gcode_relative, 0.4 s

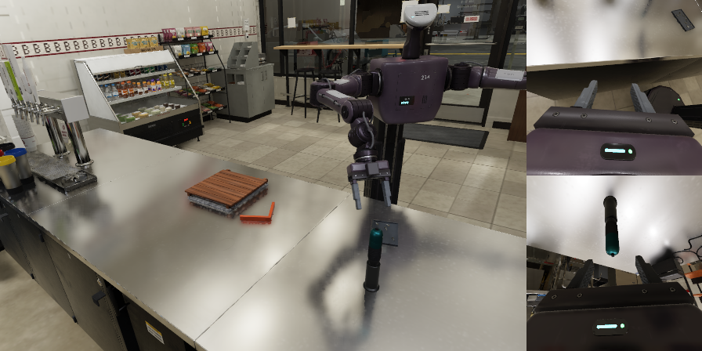R 733 -381 262, 58 2 -82, -3 100 0, 75. L 602 440 152, 27 -67 -69, -83 -52 19, 60. Base. Camera 1544 -710 751, -91 2 -42, 5 100 -6

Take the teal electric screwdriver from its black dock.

T1 G91 G1 X14.0 Y-1.7 Z-33.2 A-0.1 B0.2 C0.1 S71.7
